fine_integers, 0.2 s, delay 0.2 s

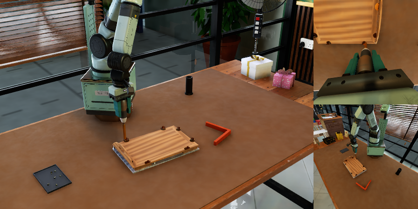R 132 -302 174, 0 1 -100, -65 -76 -1, 37. Camera 485 -1601 875, -14 88 -45, 99 15 -2
13197,-30153,17424,-29343,10884,85,3715

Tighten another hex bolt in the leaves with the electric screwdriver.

13327,-29857,17434,-29340,10884,79,9
